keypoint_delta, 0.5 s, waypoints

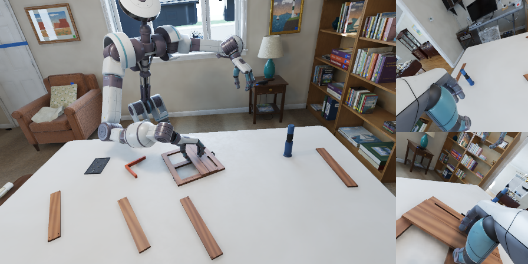R -89 720 1016, 13 99 5, 91 -13 40, 46, tips 21 25 153, 30 92 155, 6 92 154. L 231 425 1267, 0 100 0, -68 0 74, 45, tips 21 -25 153, 30 -91 155, 6 -91 154. Base. Camera 760, -4 49 87, 100 9 0

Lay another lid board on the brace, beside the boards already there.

R505500504498501498506499502t500500500i500500500m500500500 L500500499496500503504500497t500501500i500500500m500500500 B500500500
